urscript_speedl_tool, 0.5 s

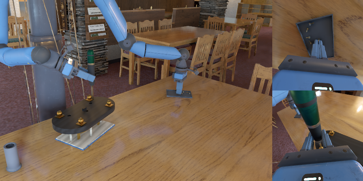R -182 362 1018, 88 45 17, 19 -1 -98, 30. L 274 558 1354, 0 100 -1, -47 -1 -88, 2. Base. Camera 573, 1 38 92, 100 -3 0

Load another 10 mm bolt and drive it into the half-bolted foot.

speedl(in_tool([0.026, -0.001, -0.015, 0.00, 0.00, 0.00]), a=5) # right
rq_move(255) # right
speedl(in_tool([-0.041, 0.133, -0.066, -0.32, 0.18, 0.38]), a=5) # left
rq_move(254) # left
set_base([0.000, 0.000, 0.000])
